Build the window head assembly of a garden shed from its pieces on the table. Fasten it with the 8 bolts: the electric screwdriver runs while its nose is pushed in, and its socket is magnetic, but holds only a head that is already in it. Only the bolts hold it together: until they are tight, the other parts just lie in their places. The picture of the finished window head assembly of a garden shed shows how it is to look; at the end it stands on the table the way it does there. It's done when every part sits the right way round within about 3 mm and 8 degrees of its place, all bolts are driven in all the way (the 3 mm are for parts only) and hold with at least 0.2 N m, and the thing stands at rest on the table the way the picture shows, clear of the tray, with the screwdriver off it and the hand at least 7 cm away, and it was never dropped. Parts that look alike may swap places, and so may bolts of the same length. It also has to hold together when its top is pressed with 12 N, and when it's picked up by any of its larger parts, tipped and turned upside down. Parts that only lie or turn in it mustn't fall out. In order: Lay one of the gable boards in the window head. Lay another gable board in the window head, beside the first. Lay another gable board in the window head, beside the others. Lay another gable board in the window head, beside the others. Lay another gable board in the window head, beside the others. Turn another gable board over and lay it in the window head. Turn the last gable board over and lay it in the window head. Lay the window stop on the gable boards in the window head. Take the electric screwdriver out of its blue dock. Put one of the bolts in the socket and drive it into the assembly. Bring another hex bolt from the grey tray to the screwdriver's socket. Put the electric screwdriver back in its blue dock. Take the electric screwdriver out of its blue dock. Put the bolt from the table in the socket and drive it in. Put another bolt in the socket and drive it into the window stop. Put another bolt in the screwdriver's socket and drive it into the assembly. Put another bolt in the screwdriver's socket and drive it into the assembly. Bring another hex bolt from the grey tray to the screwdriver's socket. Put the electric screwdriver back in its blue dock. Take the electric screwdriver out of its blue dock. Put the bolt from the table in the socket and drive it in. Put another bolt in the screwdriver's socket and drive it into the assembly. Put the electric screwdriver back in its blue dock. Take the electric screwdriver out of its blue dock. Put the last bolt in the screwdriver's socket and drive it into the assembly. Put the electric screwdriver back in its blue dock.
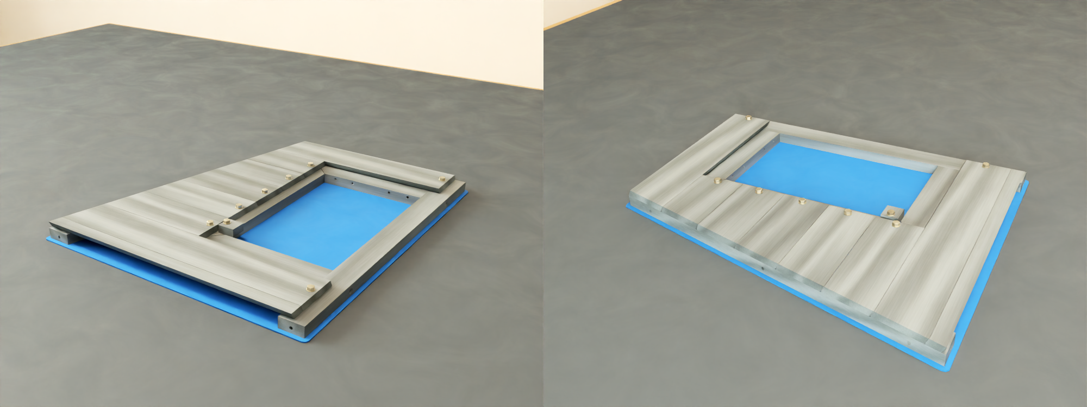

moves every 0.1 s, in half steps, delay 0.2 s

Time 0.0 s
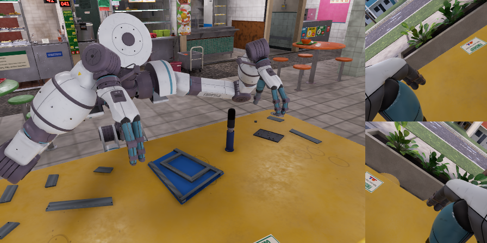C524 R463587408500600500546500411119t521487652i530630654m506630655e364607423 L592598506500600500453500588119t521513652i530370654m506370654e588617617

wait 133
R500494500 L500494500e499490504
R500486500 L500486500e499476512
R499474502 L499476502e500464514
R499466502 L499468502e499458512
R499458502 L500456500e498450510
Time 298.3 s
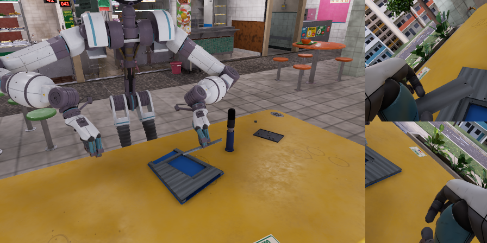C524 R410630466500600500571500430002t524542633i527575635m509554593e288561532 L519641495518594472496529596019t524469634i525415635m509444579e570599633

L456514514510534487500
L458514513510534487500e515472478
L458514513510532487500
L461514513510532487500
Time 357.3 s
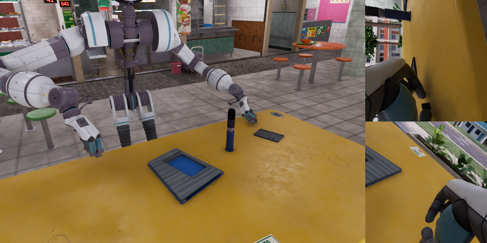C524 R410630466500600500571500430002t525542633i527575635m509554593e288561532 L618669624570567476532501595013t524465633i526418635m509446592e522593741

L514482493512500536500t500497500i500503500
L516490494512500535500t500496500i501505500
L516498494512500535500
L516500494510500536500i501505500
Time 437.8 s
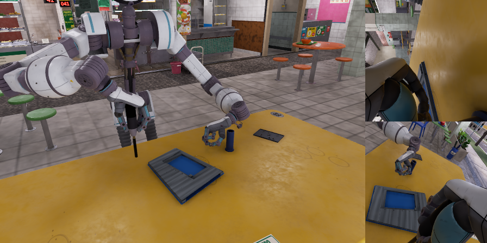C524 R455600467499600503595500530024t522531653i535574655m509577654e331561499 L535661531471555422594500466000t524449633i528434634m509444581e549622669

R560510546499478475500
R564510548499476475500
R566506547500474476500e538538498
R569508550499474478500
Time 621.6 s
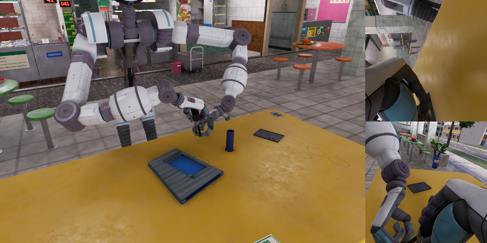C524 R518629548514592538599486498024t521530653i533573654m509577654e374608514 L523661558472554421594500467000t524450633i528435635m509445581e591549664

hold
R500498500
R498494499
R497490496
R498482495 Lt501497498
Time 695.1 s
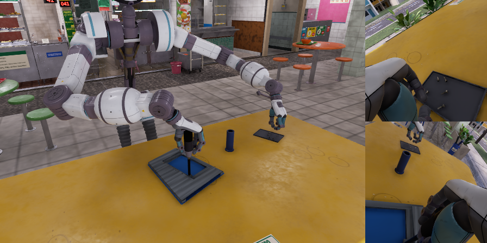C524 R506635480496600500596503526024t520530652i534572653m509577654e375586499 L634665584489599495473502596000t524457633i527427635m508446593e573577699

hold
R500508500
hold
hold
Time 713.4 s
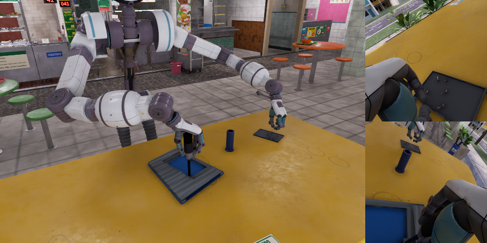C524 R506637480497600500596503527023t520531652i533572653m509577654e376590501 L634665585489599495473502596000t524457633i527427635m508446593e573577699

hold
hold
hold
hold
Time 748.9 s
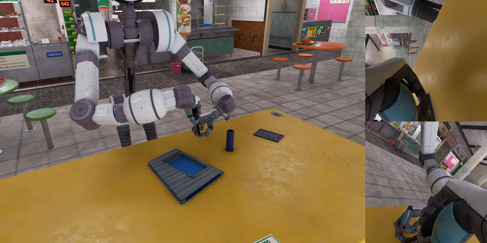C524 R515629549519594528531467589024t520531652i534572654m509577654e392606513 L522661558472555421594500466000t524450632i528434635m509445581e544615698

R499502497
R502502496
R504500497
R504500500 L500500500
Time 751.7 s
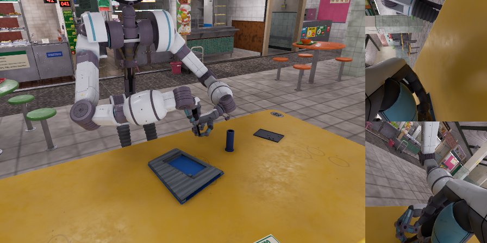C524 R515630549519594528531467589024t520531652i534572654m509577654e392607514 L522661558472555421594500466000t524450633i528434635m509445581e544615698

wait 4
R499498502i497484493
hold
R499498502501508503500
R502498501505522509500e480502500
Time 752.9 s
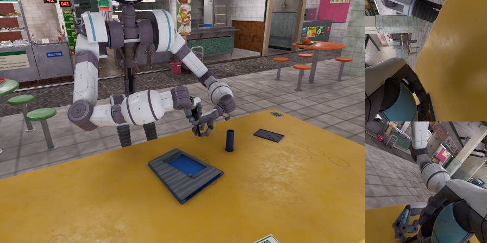C524 R516630549518594528551467579023t520531652i534572654m509577654e387608514 L522661558472555421594500466000t524450633i528435635m509445581e544615698

R504498502506534512500
R504496502506534510500e474502499 Lt500497498i500502499
R502496501506534510500
R502498501506534512500
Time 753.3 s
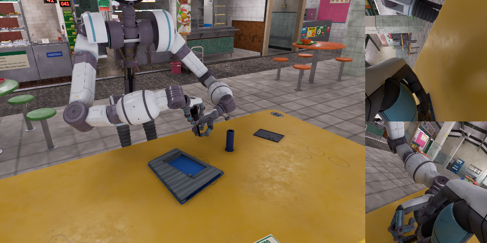C524 R516629549516595528570469564023t520530652i534572654m509577654e382609515 L522661558472555421594500466000t525450633i528436634m509445581e544615698

R502496501506534512500 Lt500497499
R502498501508534511500
R502498501506536510500
R500498500506534512500
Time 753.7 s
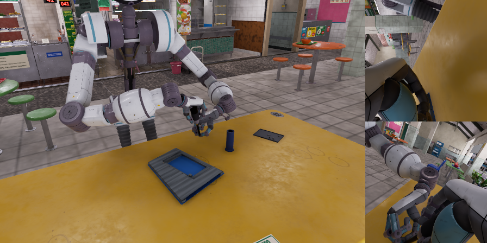C524 R517629549514595529587474542023t520530652i534572654m509577654e378610515 L522661558472555421594500466000t524450633i528436634m509445581e544615698

R502498501506534510500
R503498499506534510500
R503498499506534512500
R503498499506534512500 L498502499
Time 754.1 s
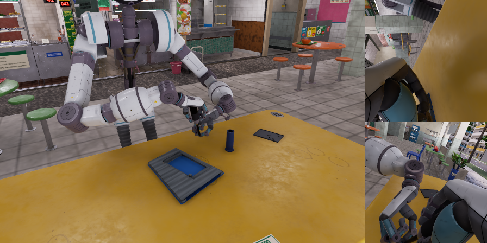C524 R517629549514594530597482514023t520530652i534571654m509577654e375612517 L522661558472555421594500466000t524449633i528436634m509445581e544615698

R503498499506530510500
R502498501504522506500
R499498502499506502500 L500498500
R499498502498488495500
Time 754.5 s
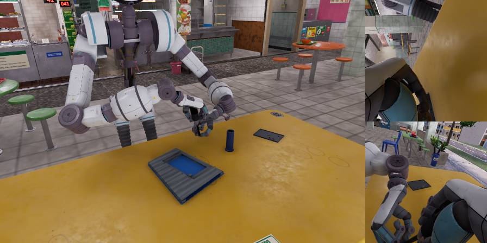C524 R517630549513594532599489491023t520530652i534571654m509577654e376615520 L522661558472555421594500466000t524449633i528436634m509445581e544615698

R500496500496484494500
L498502499
R500498500501498498500
hold
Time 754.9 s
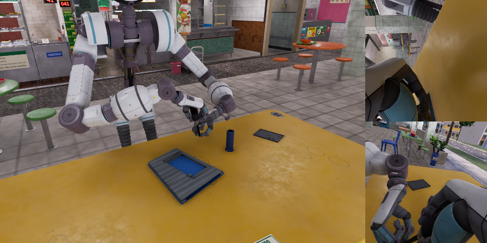C524 R517629549513594530599487499023t520530652i534571654m509577654e376613518 L522661558472555421594500466000t524449633i528435634m509445581e544615698

L500498500
R500496500
R500494500
R499492497
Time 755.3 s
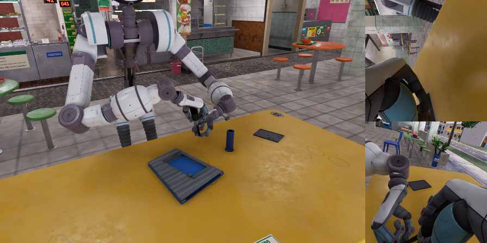C524 R517629549513594531599487499023t520530652i534571654m509577654e375614519 L522661558472555421594500466000t524449633i528435634m509445581e544615698

R497486496
R496482494
R496480494
R496480494
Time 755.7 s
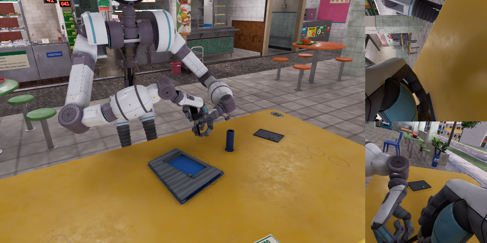C524 R517628549513594531599487499023t520530652i534571654m509577654e375613518 L522661558472555421594500466000t524449633i528435634m509445581e544615698

R497484496t505530491 L500502500
R497488496
R500500500 L500498500
hold
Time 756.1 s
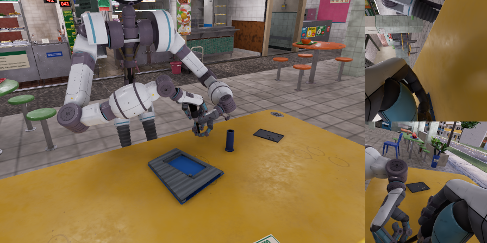C524 R516624547513594531599486499023t520531652i534572654m509577654e375612517 L522661558472555421594500466000t524449633i528435634m509445581e544616698

hold
hold
hold
hold
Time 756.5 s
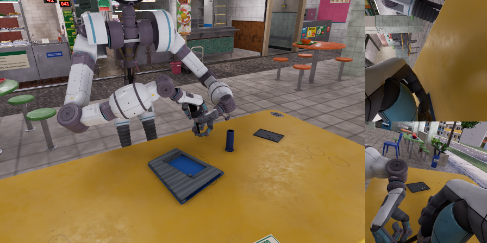C524 R516625547513594531599486499023t520531652i534572654m509577654e375612517 L522661558472555421594500466000t524449633i528435634m509445581e544615698

hold
hold
hold
hold
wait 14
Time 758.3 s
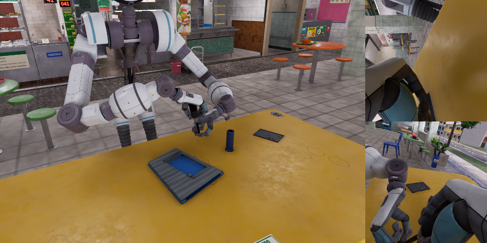C524 R516625547513594531599486499023t520531652i534572654m509577654e375612517 L522661558472555421594500466000t524449633i528435634m509445581e544615698

hold
hold
hold
hold
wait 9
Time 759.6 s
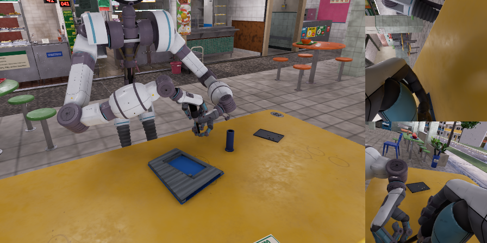C524 R516625547513594531599486499023t520531652i534572654m509577654e375612517 L522661558472555421594500466000t524449633i528435634m509445581e544615698

hold
hold
hold
hold
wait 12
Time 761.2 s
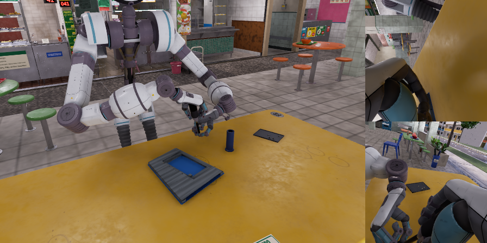C524 R516625547513594531599486499023t520531652i534572654m509577654e375612517 L522661558472555421594500466000t524449633i528435634m509445581e544615698

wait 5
Lt500497498
R498494499 Lt501491495i501507496m500500502
R499490497 L500502500t503485491i503513492
R495480491 Lt504481488i504517489m500500499
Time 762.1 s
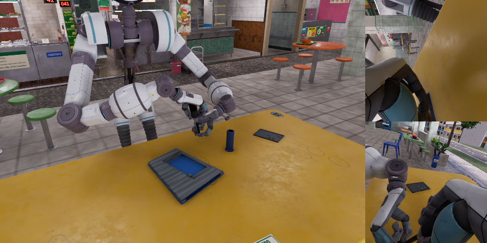C524 R516625547513594531599486499023t520531652i534572654m509577654e375612517 L522661558472555421594500466000t524449633i528435634m509445581e544615698

R490468484497502501500
R479460466493504506500 L504498502t503481488m500500497
R465458444487506509500 L507498503502498501500t502486492i502512493m500500499
R455466428486506511500 L516498503505492504500m500500501
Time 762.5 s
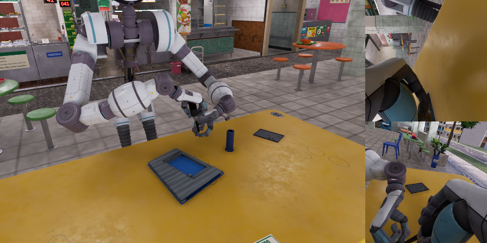C524 R514619543512595529599488498023t520530652i534572654m509577654e374608514 L523661558472555421594500466000t524449633i528436634m509445580e544615698

R450478423486508511500 L527494504508484506500t502488493i502510494
R447488420487508509500 L539484507512478508500t501491495i500507496m500500502
R447494420487506509500 L549474510513472510500m500500503
R446502422486506511500 L553466510515470511500
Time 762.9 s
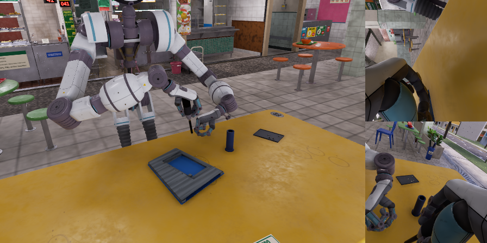C524 R505615529507598519600494493023t520531652i534572654m509577654e366600508 L527660559477558422597505475000t524448633i528436635m509445581e545614700

R446508422486508511500 L554460512515470511500i501507496m500501502
R446514422484508510500 L555454510515470511500t502492495
R447520424484508510500 L552456511514468513500
R457530440484508510500 L551456509514468513500t502493496i501506497e514466527
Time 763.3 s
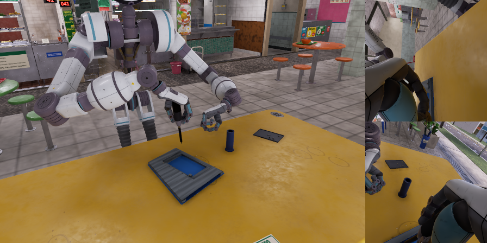C524 R491617509500600508599501488023t520531652i534572654m509577654e355594506 L541651562490566426599515501000t524448633i529436635m509446584e547608706

R472540460487506509500t504531491 L552458507514470513500t502492496i501507497
R486540478492504507500 L554460508513470510500t501494496i500505497m500500501
R496534494 L556462509513468510500t501501498i500498499m500500505
R501522503 L557466509512468512500t500507500i498492500m500500508
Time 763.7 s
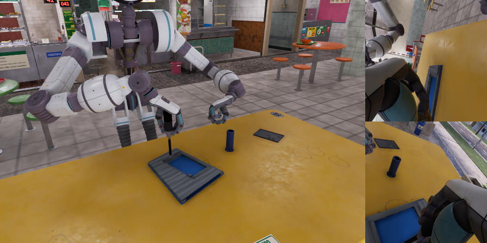C524 R484624499495600500598505483023t520531653i534572654m509577654e350593507 L551643563499573431595523523000t524448633i529436635m509446584e550601711

R501512503 L557472509512468512500t501509500i499491501m500500503
L557480509512468512500t500507501m500500504
L559484510512470512500e514470513
L559492510512470512500
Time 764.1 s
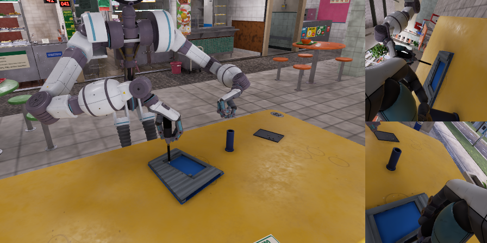C524 R484628499494600499598506483023t520531653i534572654m509577654e350595508 L566636566509580441582528550000t524456633i527428635m509446590e552595714

L559498510512468512500
L557506509512468512500
R499498502 L558510508512468512500e516474503
L558516508511468514500
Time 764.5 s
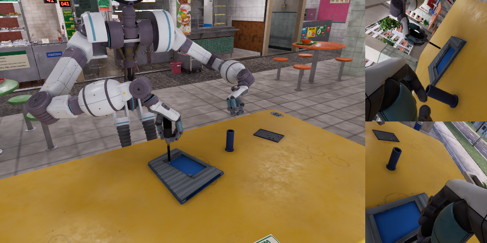C524 R484628499494600499598506483023t520531653i534572654m509577654e350595508 L577636568512586451567529568000t524457633i527427635m509446592e555589716

R500498500 L558524508511468514500
L558530508511470514500
Ri496485494 L558532508511470514500e521474492
L557534509513468515500
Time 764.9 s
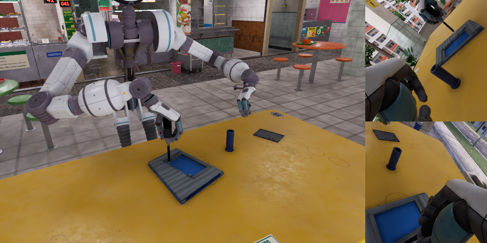C524 R484629499494600499598506483023t520531653i534572654m509577654e350595508 L590640570513592462546529584000t524457633i527427635m509446593e559585715

Ri497485494 L556538509514468513500
Ri498485494 L555542506511470514500
L554542508511470514500
Rt503530491 L551542509511470514500
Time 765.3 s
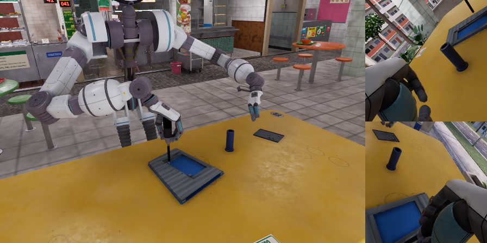C524 R484629499494600499598506483024t520531653i532572654m509577654e350595508 L603649572509596473522524595000t524457633i527427635m509446593e564580712

L551542509513470515500
L552540507513470515500
L555534506511470514500
L553530505511470514500
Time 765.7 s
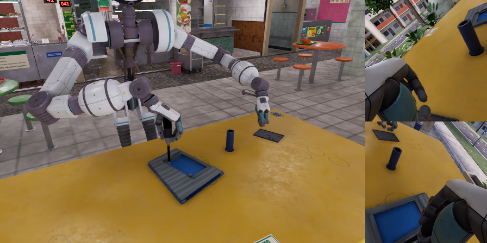C524 R484629499494600499598506483024t520531653i533572654m509577654e350595508 L614658575502599483497517599000t524457633i527427635m509446593e569578706

L549526508513470515500
L543518507511474514500
L537510506508480511500
L526504506506488505500
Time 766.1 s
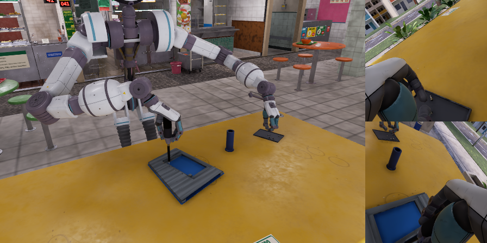C524 R484629499494600499598506483024t520531653i533572654m509577654e350595508 L626665576491599492472505596000t524457633i527427635m509446593e572578700

L514502502504494502500
L506500501
hold
hold
